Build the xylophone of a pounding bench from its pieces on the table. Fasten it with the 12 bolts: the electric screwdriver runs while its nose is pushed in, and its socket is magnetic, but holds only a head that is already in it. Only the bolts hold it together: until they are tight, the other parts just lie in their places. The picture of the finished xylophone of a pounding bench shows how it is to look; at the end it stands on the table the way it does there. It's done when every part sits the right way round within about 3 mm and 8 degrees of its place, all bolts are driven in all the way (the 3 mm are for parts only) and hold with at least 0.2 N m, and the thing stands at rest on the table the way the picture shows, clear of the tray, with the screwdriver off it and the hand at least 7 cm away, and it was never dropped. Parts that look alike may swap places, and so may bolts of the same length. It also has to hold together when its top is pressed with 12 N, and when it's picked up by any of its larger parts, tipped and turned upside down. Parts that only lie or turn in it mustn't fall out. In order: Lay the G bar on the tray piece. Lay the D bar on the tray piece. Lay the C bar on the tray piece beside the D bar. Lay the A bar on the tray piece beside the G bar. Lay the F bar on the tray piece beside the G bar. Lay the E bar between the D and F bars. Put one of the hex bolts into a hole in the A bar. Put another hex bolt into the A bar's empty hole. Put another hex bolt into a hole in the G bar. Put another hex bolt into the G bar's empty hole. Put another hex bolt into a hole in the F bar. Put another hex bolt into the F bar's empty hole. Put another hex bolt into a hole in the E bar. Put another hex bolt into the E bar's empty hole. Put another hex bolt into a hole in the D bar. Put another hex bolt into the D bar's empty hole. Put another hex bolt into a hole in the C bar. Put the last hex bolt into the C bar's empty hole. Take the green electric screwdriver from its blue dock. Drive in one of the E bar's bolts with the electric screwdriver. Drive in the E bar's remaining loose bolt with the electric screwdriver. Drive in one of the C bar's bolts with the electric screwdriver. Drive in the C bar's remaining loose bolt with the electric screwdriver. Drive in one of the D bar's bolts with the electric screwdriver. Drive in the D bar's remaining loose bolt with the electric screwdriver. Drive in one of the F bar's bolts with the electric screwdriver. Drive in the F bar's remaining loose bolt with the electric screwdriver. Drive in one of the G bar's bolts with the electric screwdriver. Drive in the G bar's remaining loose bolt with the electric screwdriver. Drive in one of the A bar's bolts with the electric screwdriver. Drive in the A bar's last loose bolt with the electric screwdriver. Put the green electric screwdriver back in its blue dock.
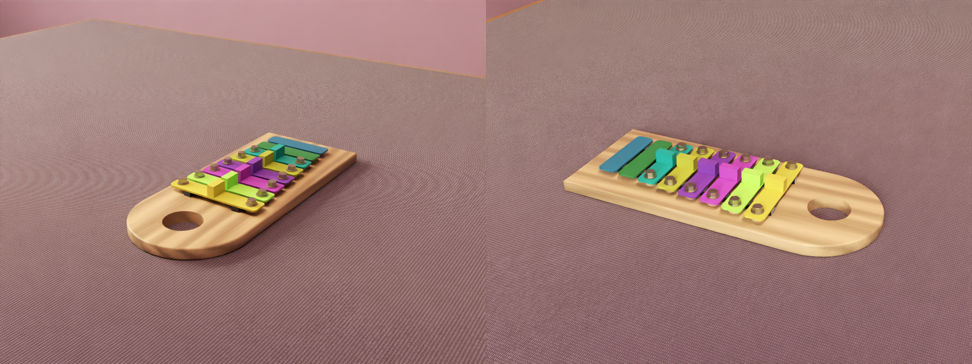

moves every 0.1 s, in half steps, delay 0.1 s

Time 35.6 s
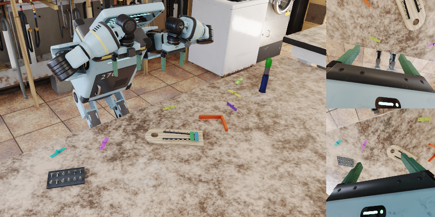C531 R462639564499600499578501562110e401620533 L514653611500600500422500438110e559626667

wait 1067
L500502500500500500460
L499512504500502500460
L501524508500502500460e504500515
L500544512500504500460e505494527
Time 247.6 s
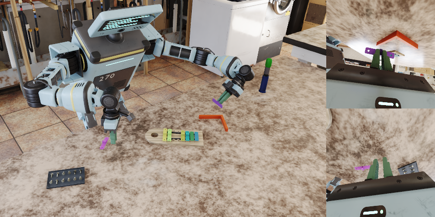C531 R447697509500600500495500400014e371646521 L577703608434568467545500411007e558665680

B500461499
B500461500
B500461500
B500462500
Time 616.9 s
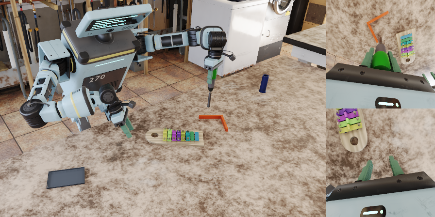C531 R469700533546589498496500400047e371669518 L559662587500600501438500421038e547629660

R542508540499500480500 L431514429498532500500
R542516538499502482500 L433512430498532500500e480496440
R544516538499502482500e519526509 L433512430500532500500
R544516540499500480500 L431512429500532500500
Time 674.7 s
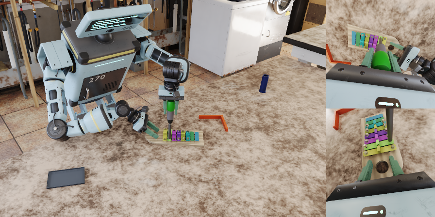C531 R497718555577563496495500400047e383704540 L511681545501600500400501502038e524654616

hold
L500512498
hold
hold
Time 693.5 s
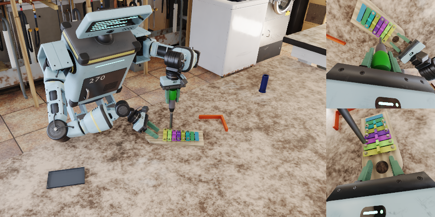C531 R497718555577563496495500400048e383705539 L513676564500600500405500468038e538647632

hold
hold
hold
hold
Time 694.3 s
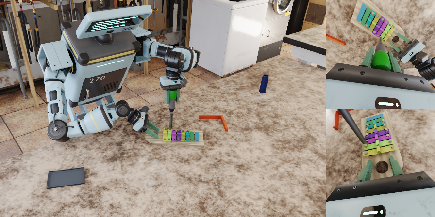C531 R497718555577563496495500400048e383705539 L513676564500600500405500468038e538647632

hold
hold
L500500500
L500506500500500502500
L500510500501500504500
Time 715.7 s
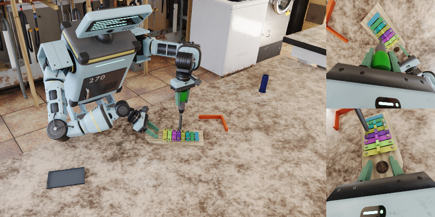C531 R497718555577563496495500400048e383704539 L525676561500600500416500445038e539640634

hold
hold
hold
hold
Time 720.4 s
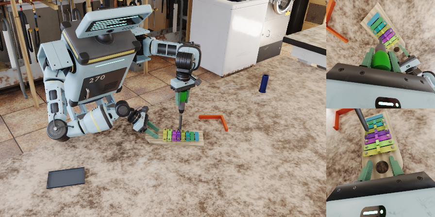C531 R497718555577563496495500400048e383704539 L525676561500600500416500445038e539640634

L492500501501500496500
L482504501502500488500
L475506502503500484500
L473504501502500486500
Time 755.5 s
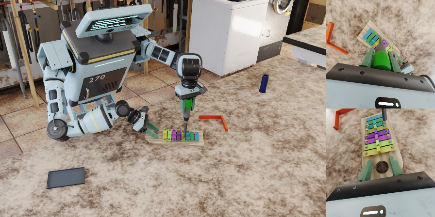C531 R497718555577563496495500400048e383704540 L530677544500600500412500453038e525648617

L484504509495500491500
L482504513494500489500
L482504513494500489500
L482504511495500491500
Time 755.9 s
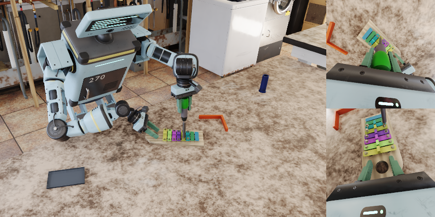C531 R497718555577563496495500400047e383704540 L526678547508600496412505453038e529652620

L484504509495500491500
L491504507
L498504502
L500504498
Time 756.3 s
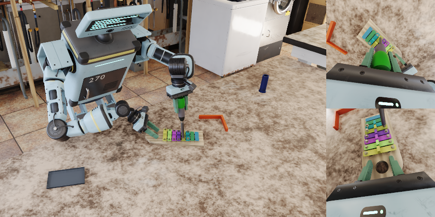C531 R497718555577563496495500400047e383704540 L524679548512599494412507453038e530654622

L500506498500496500500
L500504500498482502500
L500500500495468503500
L500498500495464503500
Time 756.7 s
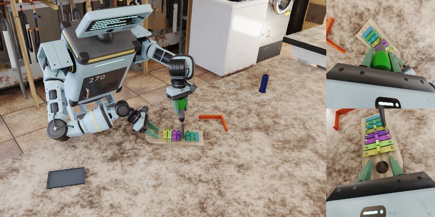C531 R497718555577563496495500400047e383704540 L524680548512599493419506442038e530656622

L500498500496462501500
L500498500496462501500
L500498498495462503500
L500500498495462503500
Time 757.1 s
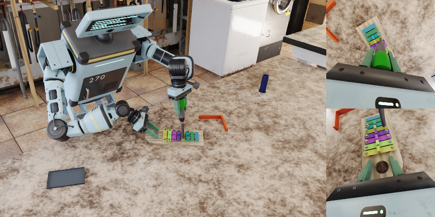C531 R497718555577563496495500400048e383704540 L524680548512599493438502422038e529657621

L500500500495462503500
L500498500495462503500
L500498500496462501500
L500498500496462501500
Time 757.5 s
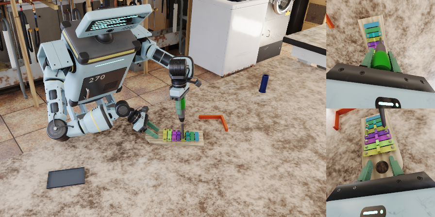C531 R497718555577563496495500400047e383704540 L524680548512599494463498407038e528659620

L500498500496466501500
L500500500498478502500
hold
hold
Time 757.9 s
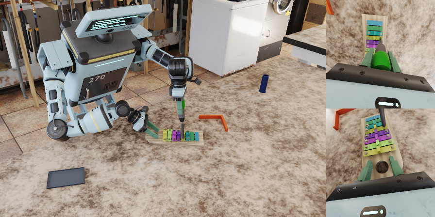C531 R497718555577563496495500400048e383704540 L524680548512599494479496402038e528660620

hold
Le505490505
hold
hold
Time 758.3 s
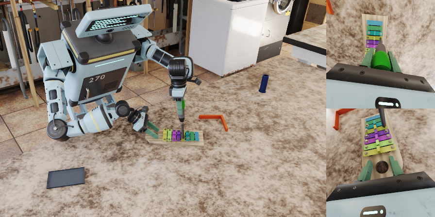C531 R497718555577563496495500400047e383704540 L524680548512599494479496402038e528658621

hold
L505498497502500502500
L512500492505500509500
L518502489508500514500
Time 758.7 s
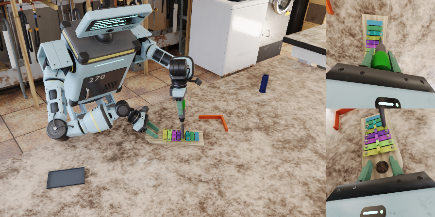C531 R497718555577563496495500400047e383704540 L525680548509599495479497402038e528657620

L520504487508498514500
L516508491506498511500
L509514493503500507500
L502516498
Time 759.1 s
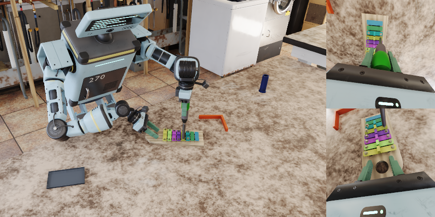C531 R497718555577563496495500400047e383704540 L528680546501600500480500402038e525655617

hold
L500512498
L502514498
hold
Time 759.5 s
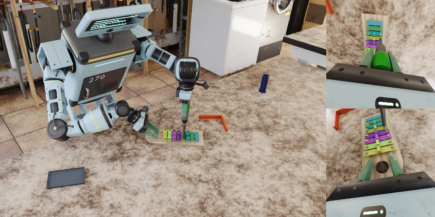C531 R497718555577563496495500400048e383704540 L528681546501600500480500402038e525655617

hold
hold
L500514498
hold
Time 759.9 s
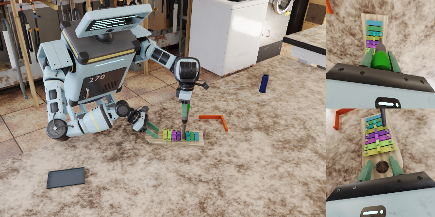C531 R497718555577563496495500400047e383704540 L528681546501600500480500402038e525655617

hold
hold
hold
L500514500
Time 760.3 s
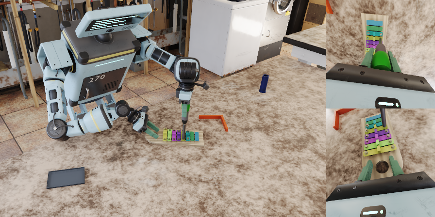C531 R497718555577563496495500400047e383704540 L528681546501600500480500402038e525655617

hold
hold
L502514498
hold
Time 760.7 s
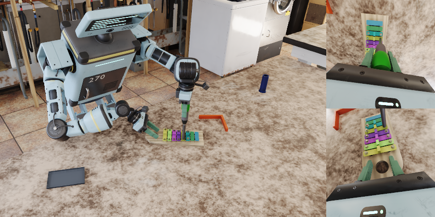C531 R497718555577563496495500400047e383704540 L528682546501600500480500402038e525655617

hold
hold
L500514498
hold
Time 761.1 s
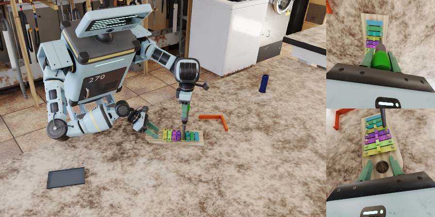C531 R497718555577563496495500400047e383704540 L528682546501600500480500402038e525656617

hold
hold
hold
L500512500
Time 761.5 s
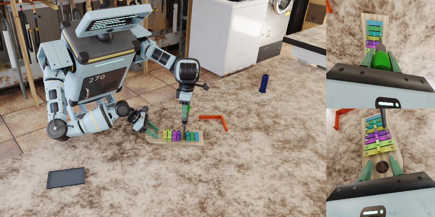C531 R497718555577563496495500400047e383704540 L528682546501600500480500402038e525656617

hold
hold
Le492520497
hold
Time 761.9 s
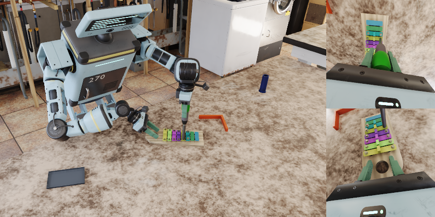C531 R497718555577563496495500400047e383704540 L528682546501600499480500402038e525657617

hold
hold
hold
L500508498
L500502498
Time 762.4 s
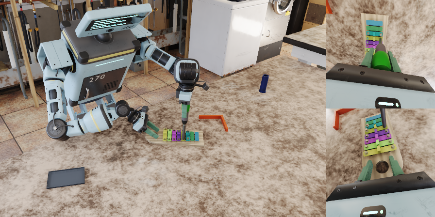C531 R497718555577563496495500400047e383704540 L528682546501600499480500402038e524657617

L500490500e506486501
L500480500
L502476511e516476513
L504474525e526478525
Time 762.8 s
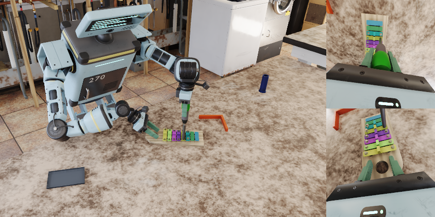C531 R498718555577563496495500400048e383704539 L528679546501600500480500402038e526654618

L509486544e540490541
L510498557e544502550
L510502557e542506552
L508504548e535500547
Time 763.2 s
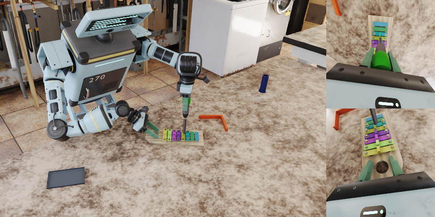C531 R497718555577563496495500400047e383704540 L530677556501600499480499402038e535653628

L505502527
L502498511
hold
hold
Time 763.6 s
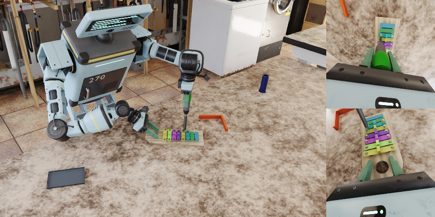C531 R497718555577563496495500400048e383704539 L530678561501600499480500402038e537653632

hold
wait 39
L496500501500494500500
L491502505498482498500
L487502506497476495500
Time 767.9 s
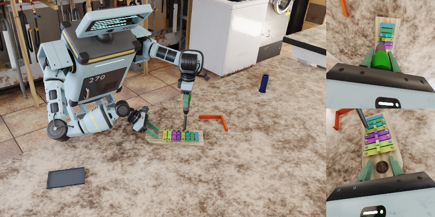C531 R497718555577563496495500400048e383704539 L530678561501600499483500401038e537654632

L485500505497474493500
L489502504499480496500
L496504501
L500504500
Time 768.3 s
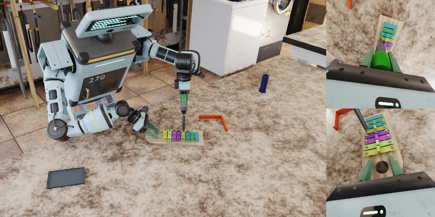C531 R497718555577563496495500400048e383704539 L527679562505600498499498400038e538656632

L500506500
L500506500500506500500
L500504500500518500500
L500502500502528500500
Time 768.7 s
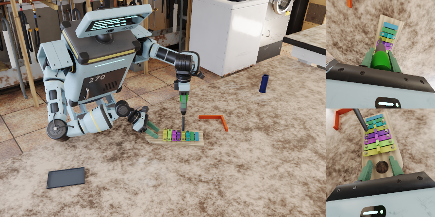C531 R497718555577563496495500400047e383704539 L527680562505600498496498400038e538656633

L500502500502534500500
L500504500502526500500
L500504500500512500500
hold
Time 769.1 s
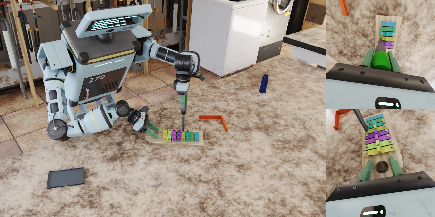C531 R497718555577563496495500400047e383704539 L527680563505600498476499403038e538656633

hold
hold
Le496510497
hold
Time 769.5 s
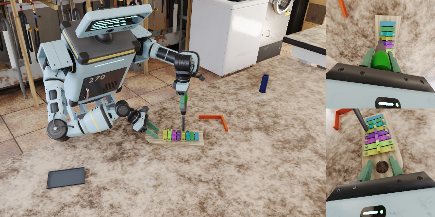C531 R497718555577563496495500400047e383704540 L527680563505600498475499403038e538657633

hold
L502504498502500502500
L509506495503500507500
L514508492505500509500
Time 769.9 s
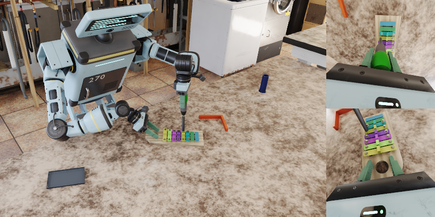C531 R497718555577563496495500400047e383704540 L528680562504600498475499403038e537657632

L509512493
L503514496502500502500
L502514498
hold
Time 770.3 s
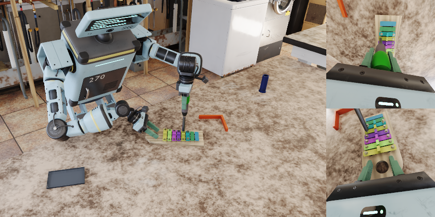C531 R497718555577563496495500400047e383704540 L529681562501600500475500403038e537657632

L500512500
L500512500500498500500
hold
L502512498
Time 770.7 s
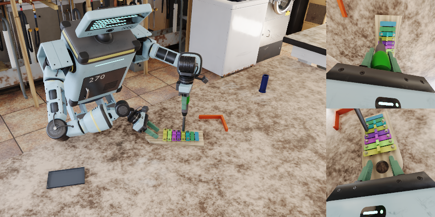C531 R497718555577563496495500400047e383704540 L529681562501600500475500403038e537657632

hold
L500512498
hold
L500512498
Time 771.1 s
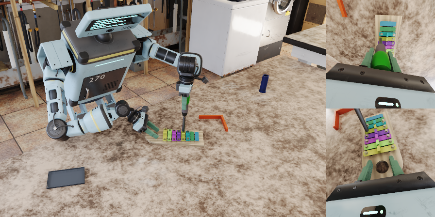C531 R497718555577563496495500400047e383704540 L529681562501600500475500403038e537657632

hold
L500512498
hold
L500512500
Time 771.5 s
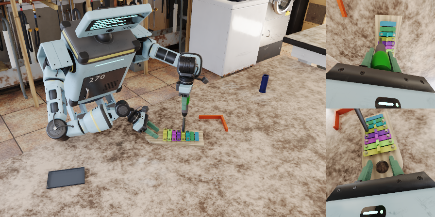C531 R497718555577563496495500400047e383704540 L529682562501600500475500403038e537657632

hold
L502512498
L502512498
hold
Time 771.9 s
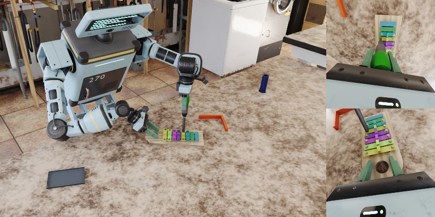C531 R497718555577563496495500400048e383704540 L529682562501600500475500403038e537657632

L500514500
hold
hold
hold
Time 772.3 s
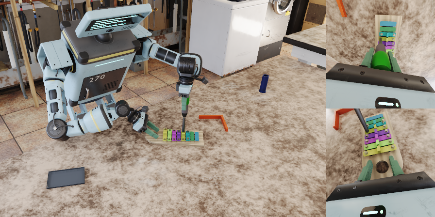C531 R497718555577563496495500400047e383704540 L529682562501600500476500403037e537658632

hold
hold
hold
hold
Le496516497
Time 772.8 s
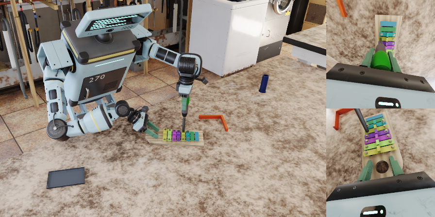C531 R497718555577563496495500400048e383704540 L529682562501600500475500403037e537658632

hold
hold
hold
L502510498
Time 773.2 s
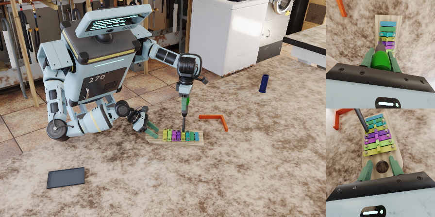C531 R497718555577563496495500400048e383704540 L529682562501600500475500403037e537659632

L502506498e503494505
L502496498e507482505
L502484498e507472505
L506480499e507466505
